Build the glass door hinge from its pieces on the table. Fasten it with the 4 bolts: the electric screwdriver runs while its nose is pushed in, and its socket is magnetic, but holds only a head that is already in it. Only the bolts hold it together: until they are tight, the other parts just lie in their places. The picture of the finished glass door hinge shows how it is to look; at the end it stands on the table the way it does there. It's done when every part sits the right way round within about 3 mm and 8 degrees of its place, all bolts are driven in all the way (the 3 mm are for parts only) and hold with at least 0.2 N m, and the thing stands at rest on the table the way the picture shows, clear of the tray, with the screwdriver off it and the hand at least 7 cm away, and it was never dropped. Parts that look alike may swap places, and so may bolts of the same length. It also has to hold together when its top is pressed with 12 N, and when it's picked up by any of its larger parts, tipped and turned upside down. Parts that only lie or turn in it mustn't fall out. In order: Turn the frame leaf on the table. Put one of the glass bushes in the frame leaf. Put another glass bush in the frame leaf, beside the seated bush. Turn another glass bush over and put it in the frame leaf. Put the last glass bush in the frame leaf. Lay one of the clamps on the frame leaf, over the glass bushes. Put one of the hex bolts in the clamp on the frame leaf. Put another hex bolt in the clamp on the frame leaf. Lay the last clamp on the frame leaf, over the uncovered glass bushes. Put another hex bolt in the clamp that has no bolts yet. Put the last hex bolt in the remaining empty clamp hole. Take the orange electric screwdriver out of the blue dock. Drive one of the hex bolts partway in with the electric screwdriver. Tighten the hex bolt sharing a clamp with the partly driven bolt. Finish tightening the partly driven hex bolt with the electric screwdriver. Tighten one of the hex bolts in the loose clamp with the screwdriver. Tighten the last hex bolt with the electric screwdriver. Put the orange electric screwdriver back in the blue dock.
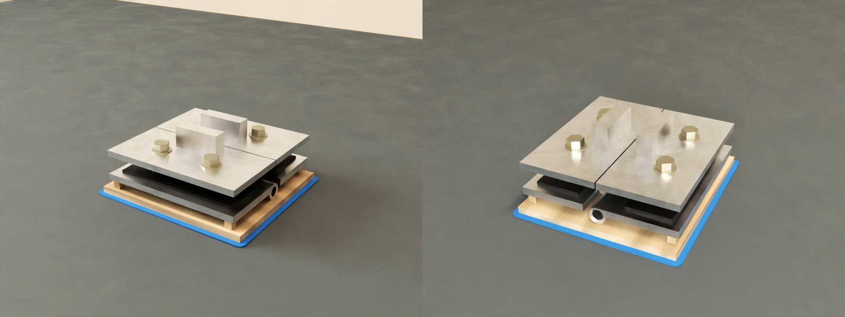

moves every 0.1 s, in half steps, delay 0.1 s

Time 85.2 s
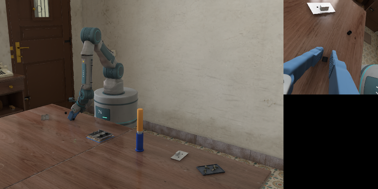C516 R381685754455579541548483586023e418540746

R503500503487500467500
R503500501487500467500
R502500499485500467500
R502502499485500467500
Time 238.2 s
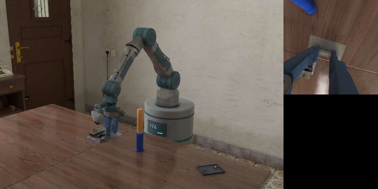C516 R453663635492600505438499422034e502536689

R462498597502502503500
R464500600502502503500
R468506600504502502500
R474512598504502502500
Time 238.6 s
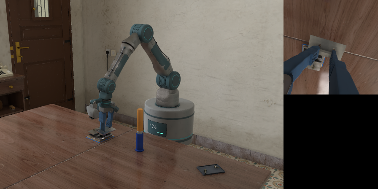C516 R445664656490599506437498422034e498532699

R481522582
R488530561
R495534535501502502500
R498528517
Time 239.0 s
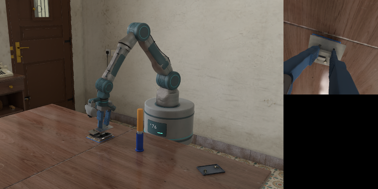C516 R441669670490599507437499423034e495532703

R502514506
hold
R503496500
hold
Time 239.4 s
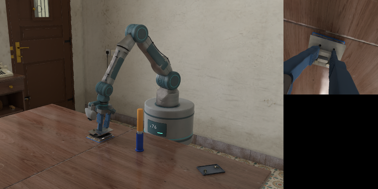C516 R440673673489599507436499423034e493533702

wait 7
R501498502
R500502503502500499500
R498508507
hold
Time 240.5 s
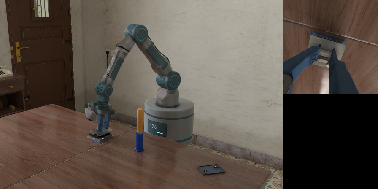C516 R440674673490599508436499423034e492534702

R500500503
hold
R503496500
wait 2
R503498500
R503500500
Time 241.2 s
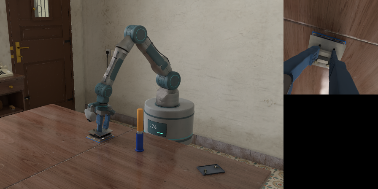C516 R440675673490599508436499423034e491535702

R501502502
R501500502
R501500502
hold
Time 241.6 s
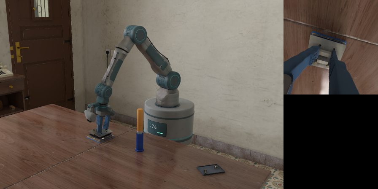C516 R439676673490599508436499423034e491535701

R501500502
R500500503
R500498503
R498498504501500502500
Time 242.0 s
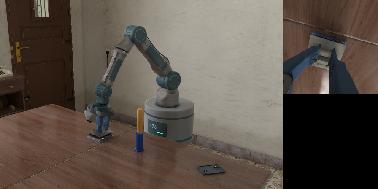C516 R439677674490599508436499423034e490536701

hold
hold
R501500502499500498500
R500500503496500495500
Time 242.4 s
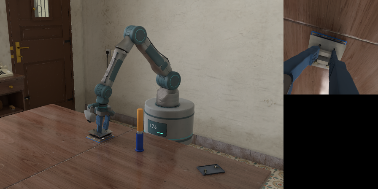C516 R439677674490599508436499423034e490536701

R500500503495500494500
R500498503495500494500
R498498504495500494500
R498498504495498494500
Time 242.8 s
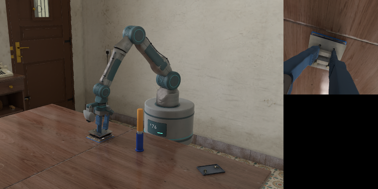C516 R439677674494600504436499423034e489536703

R498498504496498495500
R498498504496498495500
R501498502497498497500
R503498500499500498500
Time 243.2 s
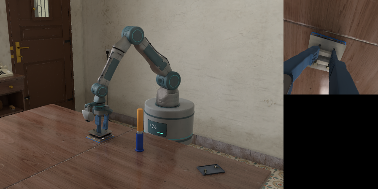C516 R439678674499600499436499423034e487536705

hold
R504498499
R506498498
hold
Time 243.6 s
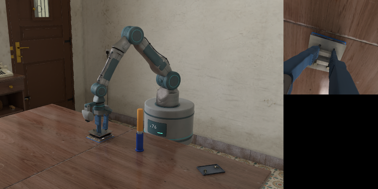C516 R439678674500600499436499424034e486537705

R506498498
R507498496
R506498498
hold
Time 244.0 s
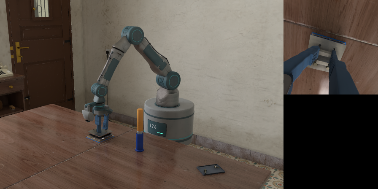C516 R439678674500600499436499423034e487536705

R504498499
hold
hold
hold
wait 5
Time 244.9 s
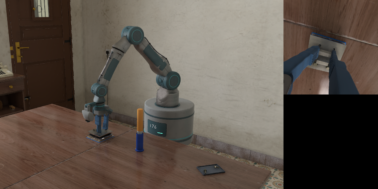C516 R439678674500600499436499423034e487537705

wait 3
R506500498499500498514
R506500498499500498504
hold
hold
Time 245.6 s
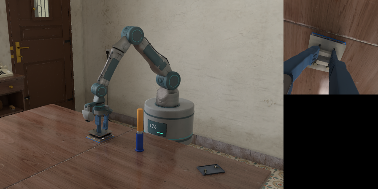C516 R439678674500600499436499423038e487537704

R501498502500502500506
hold
R500496500500500500500
hold
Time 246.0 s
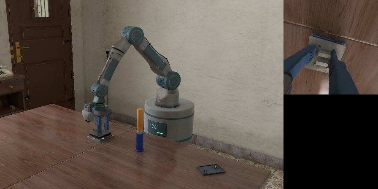C516 R439678674500600499435499424043e486537704

R502494499
R502486499
R502472499
R502454499
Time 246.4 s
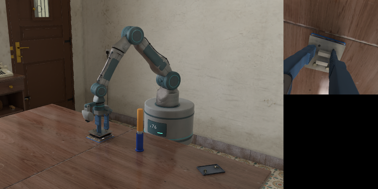C516 R439676673501600499436500423044e488535705

R503448500
R504454502
R506468501
R503484500
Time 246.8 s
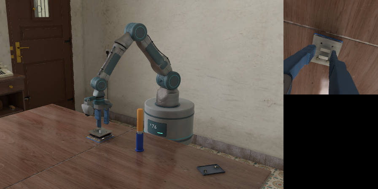C516 R439667673500600499436499423044e492531708

R503494500
hold
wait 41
R503498500500500500471
R507494486498494501500
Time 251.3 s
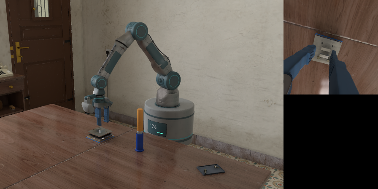C516 R439666673501600499436500423044e492531708

R512492471498486501500
R522486451498478501500
R530484434498470501500
R537482426497466502500
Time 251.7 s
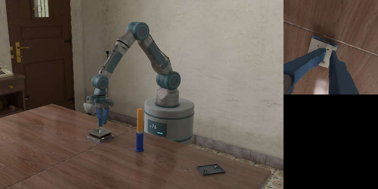C516 R442664665500600498445498416015e494531706

R539484430497464502500
R537484432496462502500
R535486430496462500500
R535486431494462500500
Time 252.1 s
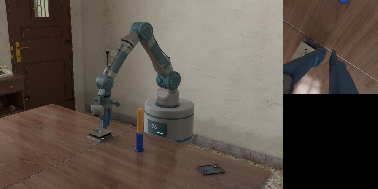C516 R450661650499600496470496405015e499530700

R536484432494462500500
R537484438496462501500
R537488441496462500500
R539488444496462498500
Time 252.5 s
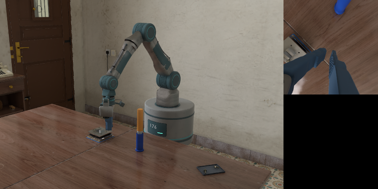C516 R457659636500600494498494400015e503531695

R541486447494462498500
R545486450494462499500
R547486451496462499500
R547486452496462499500
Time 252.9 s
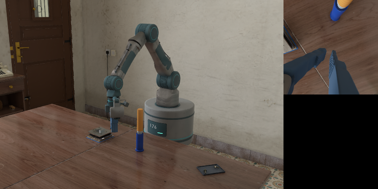C516 R466656624503600491527491404015e507532690

R546488454496462499500
R548490455495462496500
R547490454495462496500
R547490458497462498500
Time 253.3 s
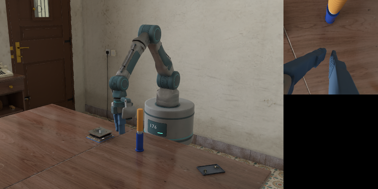C516 R476654613507599490553488416015e511533686

R549490461497464498500
R550492463497464498500
R549494464497462497500
R550494466497462497500
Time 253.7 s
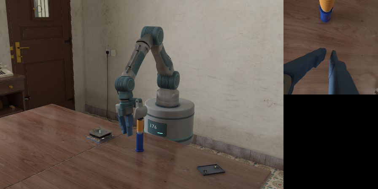C516 R486653604510599491574486434015e514535682

R550494466496462495500
R550494467497462495500
R549496470498462497500
R551496471498462496500
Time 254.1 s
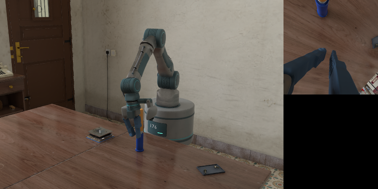C516 R497652597515599493589484457015e518538677

R554494473498462496500
R557496474499462496500
R557498474499462496500
R556498475499462496500
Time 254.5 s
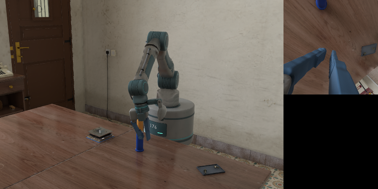C516 R509652590518598497597482485015e522541672

R558500479499462494500
R557500481500464494500
R556500481500464496500
R556502483500462496500
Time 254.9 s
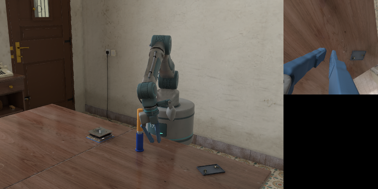C516 R521653585521598503597479512015e526546667

R559502487501462496500
R562500488499462496500
R563498486499462496500
R565502487501462496500
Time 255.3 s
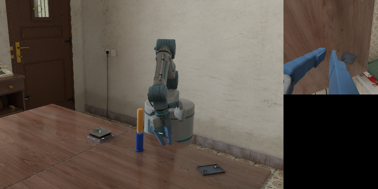C516 R536653581522597510588476542015e534552661

R567504490502462496500
R567504495502462497500
R566504499501462498500
R567508499501462498500
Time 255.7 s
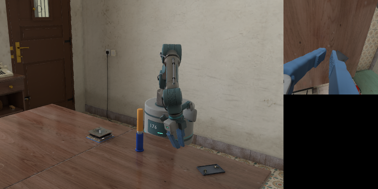C516 R549655579520597517574474562015e539556657

R569510501503462497500
R568512504503464497500
R567514509502464496500
R568518513502462496500
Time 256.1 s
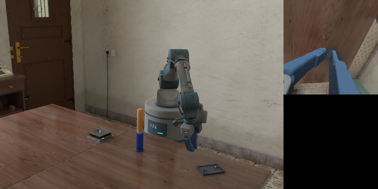C516 R564658579515596524554472579015e548562653

R571524515503462498500
R573528514502462499500
R572530515502462499500
R564536518504464499500
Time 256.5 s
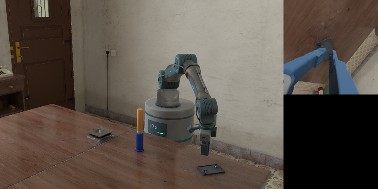C516 R579664581509595529529470591015e558569651

R553546521504468499500
R533544520502480500500
R515534518500492500500
R501516512
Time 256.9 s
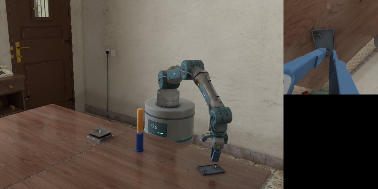C516 R589673584502594533511467594015e566576650

hold
R500498502
hold
hold
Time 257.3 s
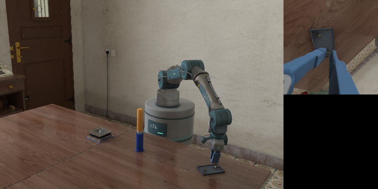C516 R589675585503595532510467594015e567576650

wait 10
R500500504500498500500
R503508506498494498500
R505520510498490498500
R505530512500486500500
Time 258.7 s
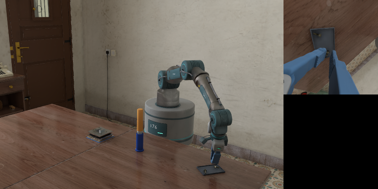C516 R589676585502595532509468594015e567576650

R505534512500484500500
R504530510
R500520510498496500500
R498514508498498500500
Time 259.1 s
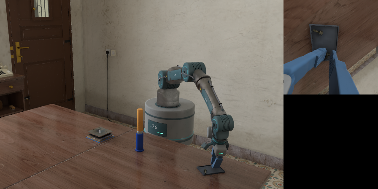C516 R591683587500595532500468595015e569579649

R498508508
R498506506
R500504504
R500502504
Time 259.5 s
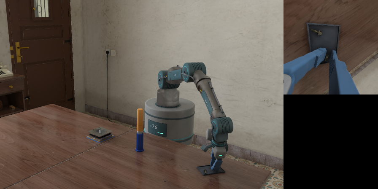C516 R590686588499595532499468595015e569579649

R500502504
R498502504
R498502504
R498502506500500500493
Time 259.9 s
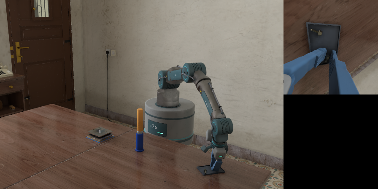C516 R590687588499595531499469595015e569580649

hold
hold
hold
hold
hold
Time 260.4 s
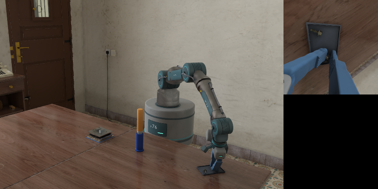C516 R590687588499595531499469595012e569580649

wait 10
R498498504
R498492504
R500480504
R500464504
R492452520500500504500
R475450546500500510500
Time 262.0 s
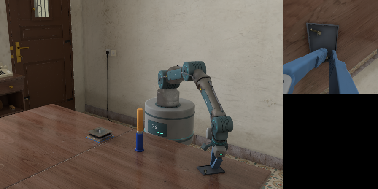C516 R590683588499595531499469595012e569577650

R461452567500500514500
R451460579500500518500
R443468585500500520500
R437474585502500522500
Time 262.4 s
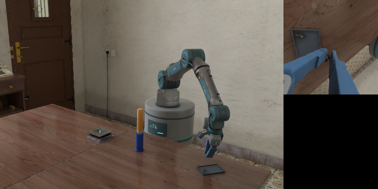C516 R583674601491595531502469595012e568560658

R435478583502500522500
R433484581502500522500
R429484579500500524500
R425484575500500526500
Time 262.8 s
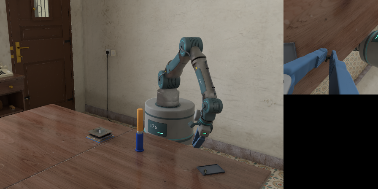C516 R569670618477592531507470595012e565546667

R422484574500502526500
R418484572500502526500
R416482568500500526500
R416482566500500528500
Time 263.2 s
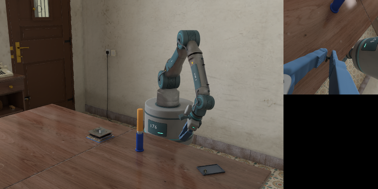C516 R553668633462587530513473595012e562538674

R414484564500502528500
R414484563500502528500
R413484559500500528500
R409484560501500528500
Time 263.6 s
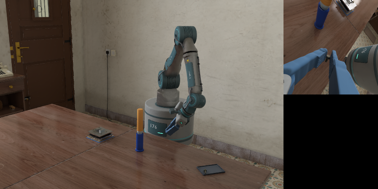C516 R535665647446579530518476595012e559534678

R407486556498502528500
R407490554499502528500
R405490549501500528500
R402490548501500528500
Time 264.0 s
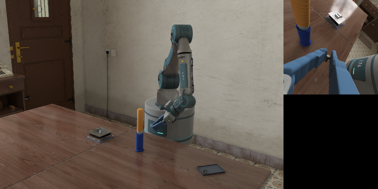C516 R516663659433567530524481595012e554532678

R402490545499502528500
R402490542499502528500
R402490539499500526500
R402494536499500524500
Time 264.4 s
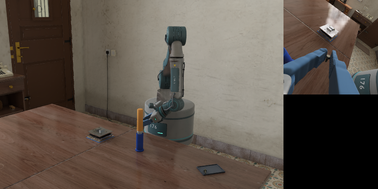C516 R495661668421553531528486595012e545535675

R398496535500500524500
R396500532500500524500
R394500529498500524500
R394500524498500522500
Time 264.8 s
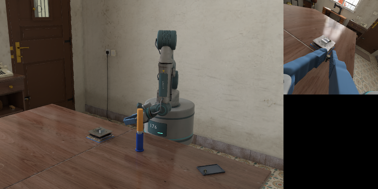C516 R471661676413538532531491595012e527543669

R397502518500500520500
R405508511501500520500
R430520506498500516500
R462534506500500510500
